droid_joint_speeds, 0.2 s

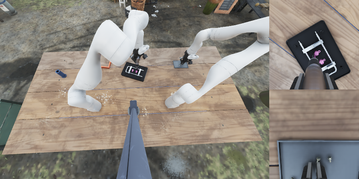R joints -57 54 -50 102 54 51 159, 472 -532 31, 0 1 -100, 3 100 1, 6. L joints 79 43 57 85 143 -73 -57, 407 -48 187, -1 -1 -100, -63 78 0, 34. Camera -104 -3 800, 36 -2 -93, -5 -100 0

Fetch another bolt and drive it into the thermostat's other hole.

[-0.03, -0.04, -0.04, -0.01, -0.05, 0.05, 0.04, 0.91, 0.00, 0.00, 0.00, 0.00, 0.00, 0.00, 0.00, 1.00]
